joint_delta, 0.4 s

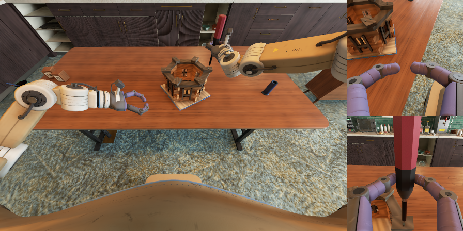R joints 104 21 -131 79 -2 -50 -139, 718 -209 324, 99 1 -12, 1 -100 -2, 23, tips 0 -20 145, 0 19 146. L joints 37 44 -29 118 -61 -8 157, 422 112 217, 36 -79 -50, -91 -41 0, 15, tips 0 16 130, 0 -15 130. Torso joints 494. Base. Head 0 55. Camera 95 1 592, 57 0 -82, 0 -100 0

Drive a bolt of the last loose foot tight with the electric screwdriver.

R498500496506506493499485t500526488i500463480 L499500500500500500500500i500500500 B500500500 E500500
